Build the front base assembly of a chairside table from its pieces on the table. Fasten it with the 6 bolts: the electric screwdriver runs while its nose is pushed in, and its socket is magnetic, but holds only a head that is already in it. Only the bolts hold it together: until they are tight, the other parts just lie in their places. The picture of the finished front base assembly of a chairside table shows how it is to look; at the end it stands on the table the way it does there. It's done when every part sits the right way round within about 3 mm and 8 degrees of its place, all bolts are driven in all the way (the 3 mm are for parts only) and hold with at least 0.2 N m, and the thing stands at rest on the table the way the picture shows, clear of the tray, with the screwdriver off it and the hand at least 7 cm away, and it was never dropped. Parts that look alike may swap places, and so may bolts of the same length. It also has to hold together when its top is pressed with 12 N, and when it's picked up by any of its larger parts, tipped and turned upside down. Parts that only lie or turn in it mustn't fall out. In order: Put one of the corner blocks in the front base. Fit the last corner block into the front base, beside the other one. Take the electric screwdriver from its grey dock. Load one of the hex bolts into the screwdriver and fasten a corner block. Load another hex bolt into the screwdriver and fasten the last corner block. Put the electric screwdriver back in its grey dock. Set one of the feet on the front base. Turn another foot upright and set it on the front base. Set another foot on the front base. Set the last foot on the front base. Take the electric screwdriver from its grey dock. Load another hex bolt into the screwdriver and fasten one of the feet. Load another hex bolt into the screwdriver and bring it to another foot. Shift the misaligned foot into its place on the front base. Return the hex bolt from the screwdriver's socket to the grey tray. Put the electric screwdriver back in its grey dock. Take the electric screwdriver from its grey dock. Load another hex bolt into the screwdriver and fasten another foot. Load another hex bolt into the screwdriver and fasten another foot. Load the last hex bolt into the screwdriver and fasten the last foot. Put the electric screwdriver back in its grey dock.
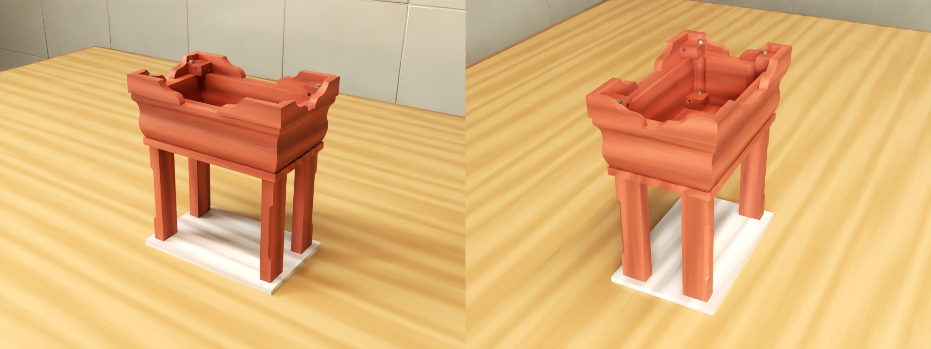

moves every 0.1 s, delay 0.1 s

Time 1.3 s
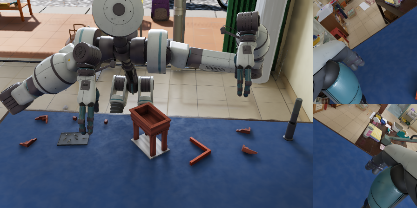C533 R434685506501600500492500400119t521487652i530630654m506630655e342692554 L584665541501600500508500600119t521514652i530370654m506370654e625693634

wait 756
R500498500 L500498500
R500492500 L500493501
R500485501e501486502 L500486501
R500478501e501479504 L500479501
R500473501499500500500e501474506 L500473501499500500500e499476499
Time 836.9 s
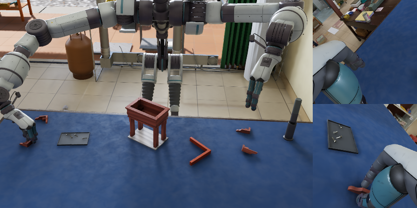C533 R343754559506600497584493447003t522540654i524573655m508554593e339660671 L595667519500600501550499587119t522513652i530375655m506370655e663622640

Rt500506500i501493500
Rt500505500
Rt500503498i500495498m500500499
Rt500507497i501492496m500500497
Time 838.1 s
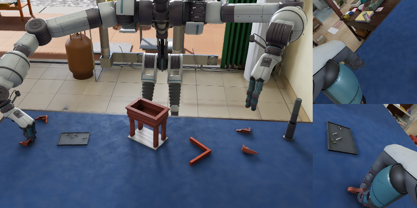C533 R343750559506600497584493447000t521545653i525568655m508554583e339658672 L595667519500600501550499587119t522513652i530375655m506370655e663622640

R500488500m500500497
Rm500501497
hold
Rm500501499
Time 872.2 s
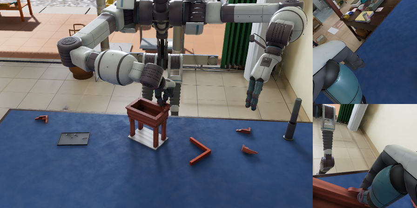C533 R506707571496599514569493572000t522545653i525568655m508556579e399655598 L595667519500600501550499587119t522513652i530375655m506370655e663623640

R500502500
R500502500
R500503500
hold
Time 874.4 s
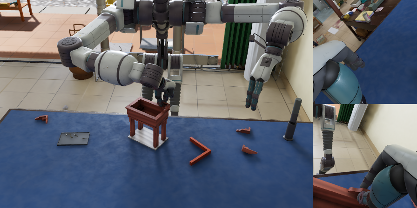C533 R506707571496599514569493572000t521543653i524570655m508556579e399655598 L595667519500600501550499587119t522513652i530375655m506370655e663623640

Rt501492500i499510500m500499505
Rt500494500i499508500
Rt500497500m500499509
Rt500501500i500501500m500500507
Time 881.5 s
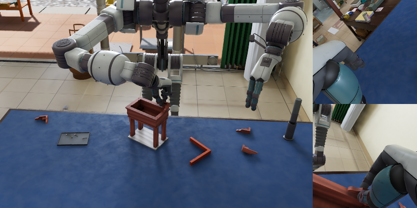C533 R506706570511599509568486572000t521545653i525569655m509554580e392659602 L595667519500600501550499587119t522513652i530375655m506370655e663623640

Rm500502498
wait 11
Ri502490497
hold
hold
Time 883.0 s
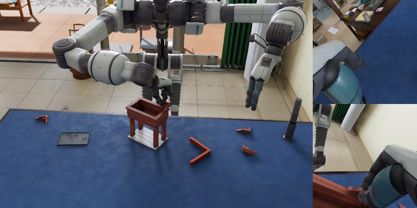C533 R506706570511599509568486572000t521546653i525569655m509556579e392659602 L595667519500600501550499587119t522513652i530375655m506370655e663623640

Ri501489496
hold
hold
hold
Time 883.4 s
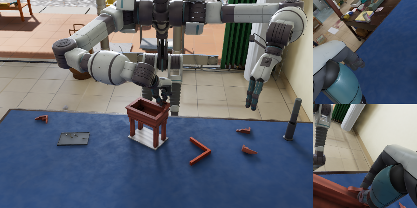C533 R506706570511599509568486572000t521545653i525569655m509556579e392659602 L595667519500600501550499587119t522513652i530375655m506370655e663623640

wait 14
R501501500499501502500
R503502500498503504500
R504502500497504505500
R504501500497504505500t503511496
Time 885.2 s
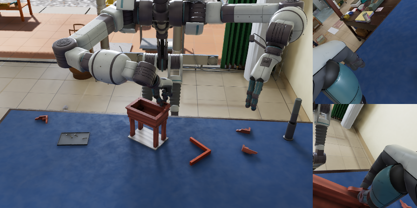C533 R507707570506600506571491570000t521545653i525569655m509556579e393657602 L595667519500600501550499587119t522513652i530375655m506370655e663623640

R502501500497503504500
R501502500
R500503500t502511497
hold
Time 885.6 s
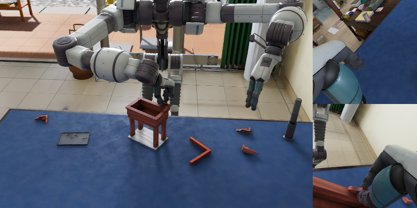C533 R507707570503600504573495568000t522545653i525568655m509556579e393656601 L595667519500600501550499587119t522513652i530375655m506370655e663623640

R500501500
R500501500
R500502500
R500502500
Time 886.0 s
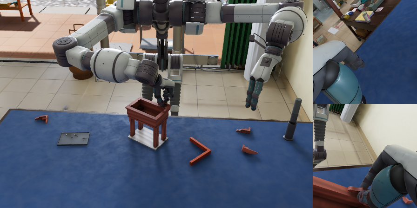C533 R507708570503600504573495568000t522545653i525569655m509556579e393656601 L595667519500600501550499587119t522513652i530375655m506370655e663623640

R500502500
R500502499
R500503499
R500500500
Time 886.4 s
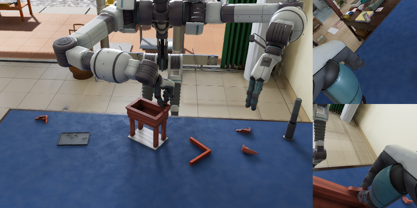C533 R507708570503600504573495568000t522546653i525569655m509556579e393657601 L595667519500600501550500587119t522513652i530375655m506370655e663623640

hold
hold
hold
hold
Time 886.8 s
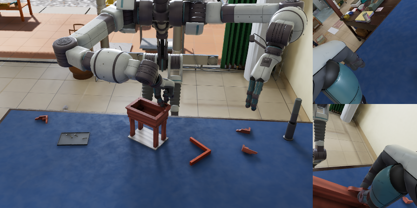C533 R507708570503600504573495568000t522545653i525569655m509556579e393656601 L595667519500600501550499587119t522513652i530375655m506370655e663623640

hold
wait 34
Ri502490497
hold
hold
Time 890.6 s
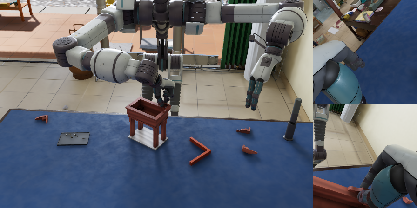C533 R507708570503600504573495568000t522546653i525569655m509556579e393656601 L595667519500600501550499587119t522513652i530375655m506370655e663623640

hold
Ri501489496
Rt502508497i501491497
Rt501503499i501497499
Rt501500500i501500500
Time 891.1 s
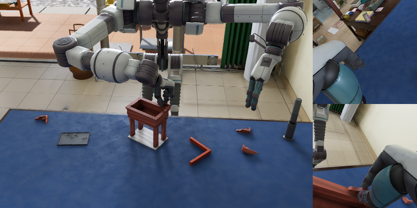C533 R507708570503600504573495568000t522545653i525569655m509556579e393656601 L595667519500600501550499587119t522513652i530375655m506370655e663623640

Rt500499500i500501500
Ri500501500
Rt500499500i500501500
Rt500498500i499503500
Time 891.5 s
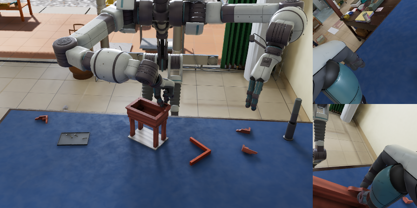C533 R507708570503600504573495568000t522544653i525571655m509556579e393657601 L595667519500600501550499587119t522513652i530375655m506370655e663623640

Rt500493500i499508500m500499503
Rm500499504
Rt500496500i499504500m500499509
R500499500t500500501m500500505
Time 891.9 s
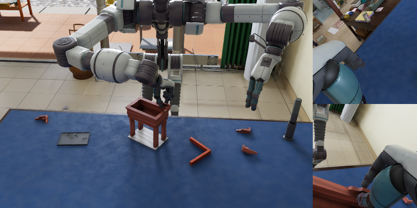C533 R507708570503600504573495568008t522538653i524578655m509555582e393657601 L595667519500600501550499587119t522513652i530375655m506370655e663623640

R500493500t500501500m500500503
R499486500m500500503
R502481497m500501504
R505481493m500500503
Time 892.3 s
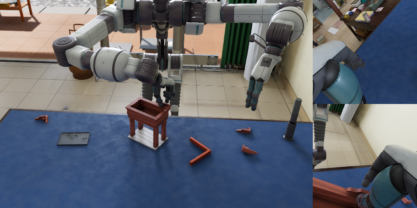C533 R507704570503600504573495568007t522538653i523578655m509555588e393655601 L595667519500600501550499587119t522513652i530375655m506370655e663623640

R508485490m500500503
R509489490
R507494493m500500502
Rm500500502e503494498
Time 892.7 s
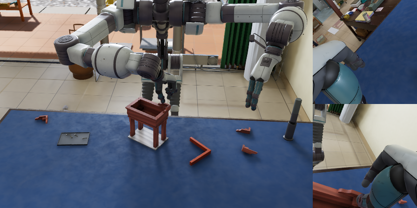C533 R510698566503600504573495568007t522538653i523578655m509555591e398653599 L595667519500600501550499587119t522513652i530375655m506370655e663623640

hold
hold
hold
hold
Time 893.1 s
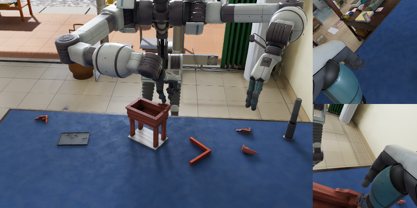C533 R510698566503600504573495568007t522538653i523578655m509555593e398652598 L595667519500600501550499587119t522513652i530375655m506370655e663623640

R500500500
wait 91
Li500495498m500501500
Li498495498m500518500
Li495495498m500550485
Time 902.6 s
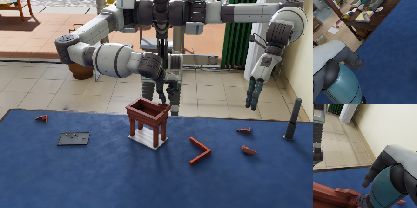C533 R510698566503600504573495568007t522538653i523578655m509555593e397652598 L595667519500600501550499587119t522513652i530375655m506371655e663623640

Li493495498m502567457
Li494496498m503553443
Lm503524456
hold
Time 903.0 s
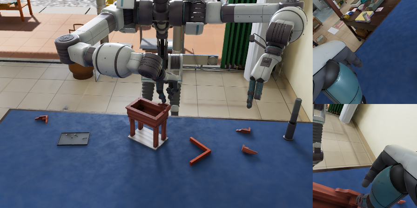C533 R510698566503600504573495568007t522538653i523578655m509555593e397652598 L595667519500600501550499587086t522513652i522371653m508443605e663623640

Lm500501494
hold
hold
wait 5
R499499500 L500501500501499501500t500495501i500507502
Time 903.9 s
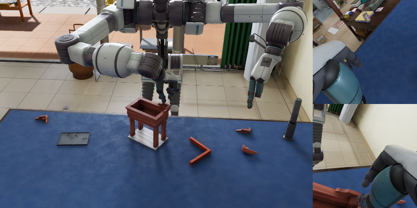C533 R510698566503600504573495568007t522538653i523578655m509555593e397652598 L595667519500600501550499587085t522513652i522371653m509446593e663623640

R494491498 L502511501506494504500t500491501i500511502
R486482496499500501500 L505523503513487509500t500489501i500513501
R472477492497501503500 L507530504518482512500t499489500i499511500
R460477489496501504500e476481512 L507529504521479513500t499489500i499510500
